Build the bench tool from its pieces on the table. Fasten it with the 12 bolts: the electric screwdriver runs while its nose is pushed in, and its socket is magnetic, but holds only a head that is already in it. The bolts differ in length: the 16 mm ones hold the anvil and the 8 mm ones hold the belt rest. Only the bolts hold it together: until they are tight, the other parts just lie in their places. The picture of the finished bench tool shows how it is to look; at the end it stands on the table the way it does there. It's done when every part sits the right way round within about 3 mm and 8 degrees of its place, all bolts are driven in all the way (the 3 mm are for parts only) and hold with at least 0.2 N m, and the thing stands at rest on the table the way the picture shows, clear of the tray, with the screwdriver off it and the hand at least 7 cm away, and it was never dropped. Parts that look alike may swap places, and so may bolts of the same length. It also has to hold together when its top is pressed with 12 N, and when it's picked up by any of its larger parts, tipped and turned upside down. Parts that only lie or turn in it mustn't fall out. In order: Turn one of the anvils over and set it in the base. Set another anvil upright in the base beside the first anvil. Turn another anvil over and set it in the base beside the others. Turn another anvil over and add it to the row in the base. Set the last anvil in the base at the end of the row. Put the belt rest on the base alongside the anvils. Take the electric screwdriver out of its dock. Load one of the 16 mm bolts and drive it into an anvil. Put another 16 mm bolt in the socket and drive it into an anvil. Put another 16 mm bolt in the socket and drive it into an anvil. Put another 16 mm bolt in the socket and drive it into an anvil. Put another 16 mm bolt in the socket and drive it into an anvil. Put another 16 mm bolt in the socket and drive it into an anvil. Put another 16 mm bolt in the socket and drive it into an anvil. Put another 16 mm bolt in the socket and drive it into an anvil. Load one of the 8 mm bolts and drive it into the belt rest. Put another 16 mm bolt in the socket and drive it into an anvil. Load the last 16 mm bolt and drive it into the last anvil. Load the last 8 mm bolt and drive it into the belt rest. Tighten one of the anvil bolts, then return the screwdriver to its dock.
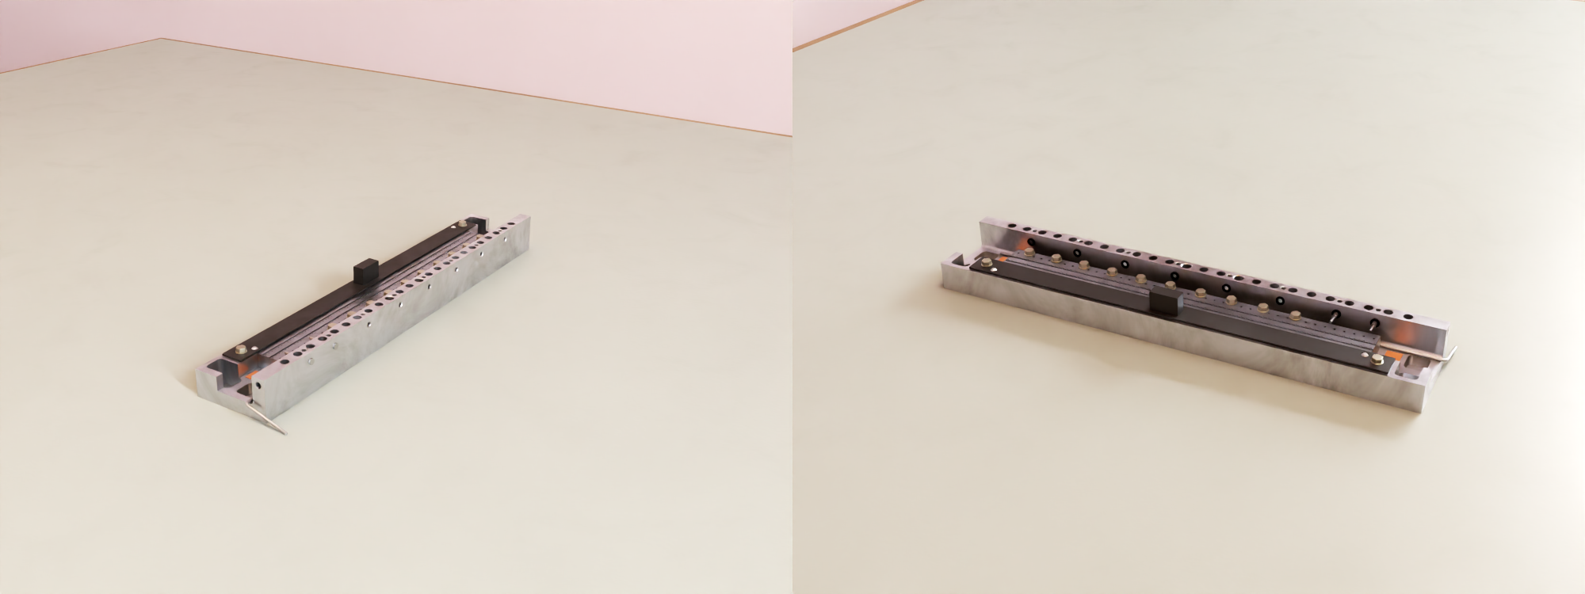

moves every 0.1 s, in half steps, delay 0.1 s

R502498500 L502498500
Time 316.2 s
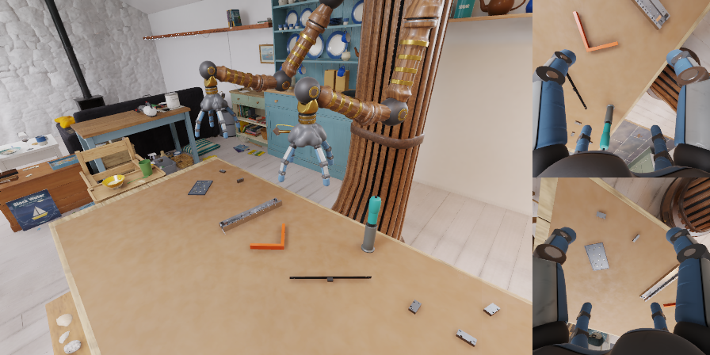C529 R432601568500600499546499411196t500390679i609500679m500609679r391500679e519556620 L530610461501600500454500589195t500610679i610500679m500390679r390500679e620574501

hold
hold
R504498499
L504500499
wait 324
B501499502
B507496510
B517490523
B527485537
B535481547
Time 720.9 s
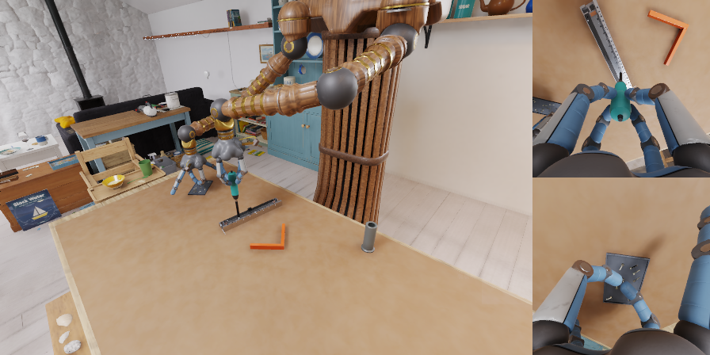C529 R398667548500600500429500570004t500488663i646500658m500512663r354500657e460587632 L458625478501600499582499443029t500522678i524499678m500473677r475500678e546532428

L502504502t504471480
L502504500t504471480
L504506499t504471480
L504508499t504471480
Lt504471480
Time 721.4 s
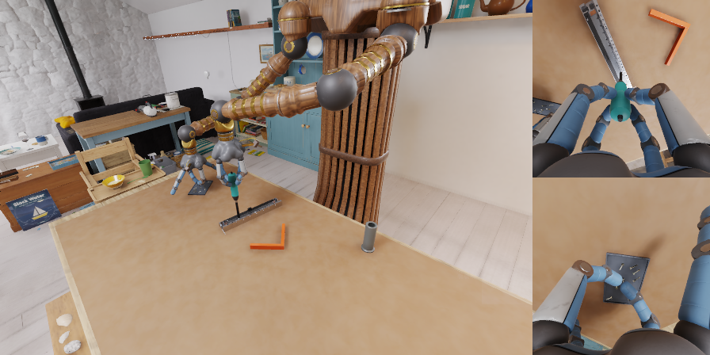C529 R398667548500600500429500570004t500488663i646500658m500512663r354500657e460587632 L458626478501600499582499443029t500522678i524499678m500473677r475500678e546533428

L504506499t504471480
Lt504471480
Lt504471480
L504506499t504471480
Lt504471480
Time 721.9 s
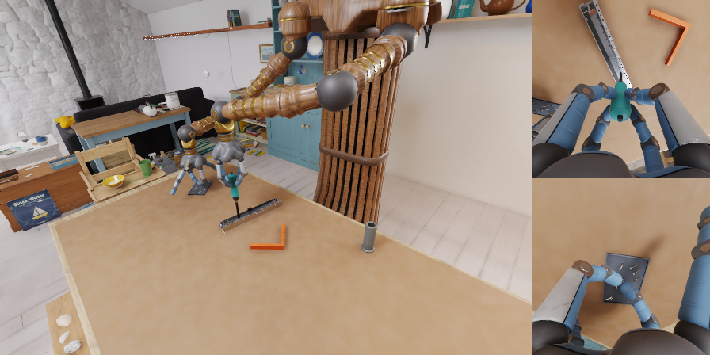C529 R398667548500600500429500570004t500488663i646500658m500512663r354500657e460587632 L458627478501600499582499443029t500522678i524499678m500473677r475500678e546534429

Lt504471480
L504506501t504471480
Lt504471480
Lt504471480
L504506499t504471480
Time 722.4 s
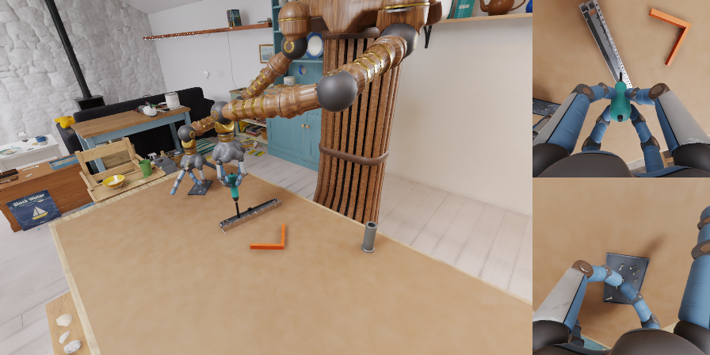C529 R398667548500600500429500570004t500488663i646500658m500512663r354500657e460587632 L457627478501600499582499443029t500522678i524499678m500473677r475500678e546534429

Lt504471480
Lt504471480
L504506501t504471480
Lt504471480
L504506499t504471480
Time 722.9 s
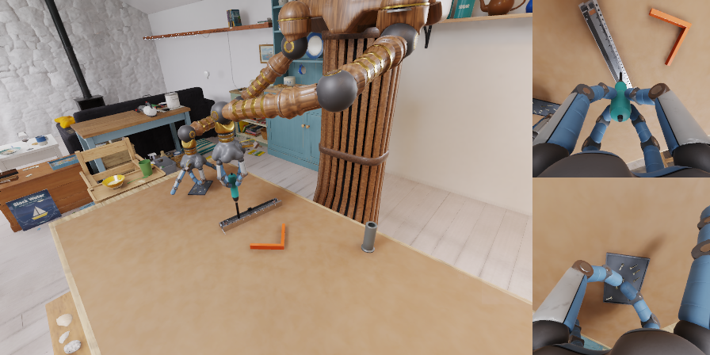C529 R398667548500600500429500570004t500488663i646500658m500512663r354500657e460587632 L457627478501600499582499443029t500522678i524499678m500473677r475500678e546534429

L504506499t504471480
Lt504471480
L504508501t504471480
Lt504471480
Lt504471480
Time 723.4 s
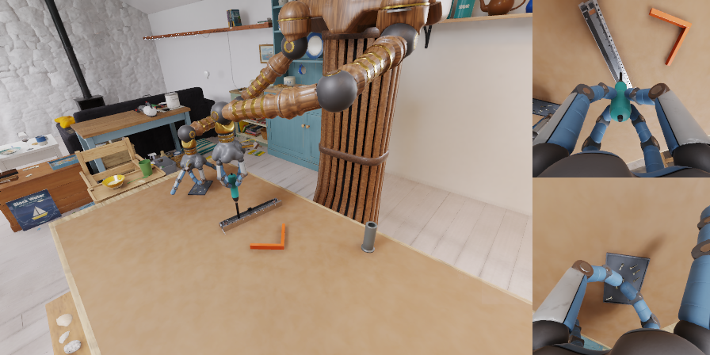C529 R398667548500600500429500570004t500488663i646500658m500512663r354500657e460587632 L457627478501600499582499443029t500522678i524499678m500473677r475500678e546534429

Lt504471480
Lt504471480
Lt504471480
L504506499t504471480
Lt504471480
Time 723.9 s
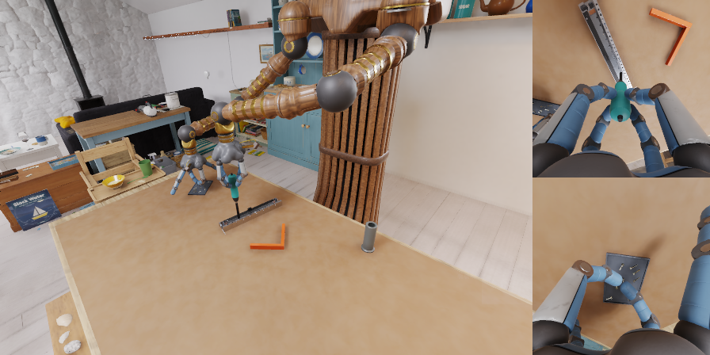C529 R398667548500600500429500570004t500488663i646500658m500512663r354500657e460587632 L457628478501600499582499443029t500522678i524499678m500473677r475500678e546534429

L504508501t504471480
Lt504471480
Lt504471480
Lt504471480
Lt504471480
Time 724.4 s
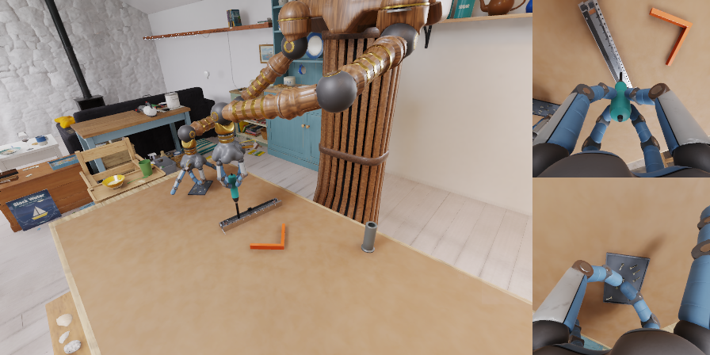C529 R398667548500600500429500570004t500488663i646500658m500512663r354500657e460587632 L457628478501600499582499443029t500522678i524499678m500473677r475500678e546535429

L506506499t504471480
L506508499t504471480r538490474
Lt504471480
Lt504471480
Lt504471480
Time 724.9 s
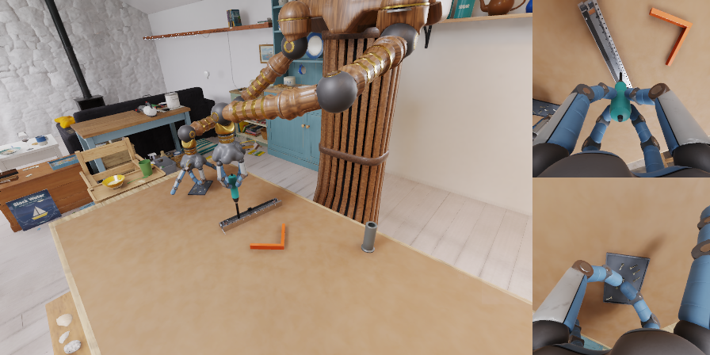C529 R398667548500600500429500570004t500488663i646500658m500512663r354500657e460587632 L457628478501600499582499443029t500522678i524499678m500473677r475499678e546535429

Lt504471480
L504508501t504471480
Lt504471480
Lt504471481m497549459
Lt504471481
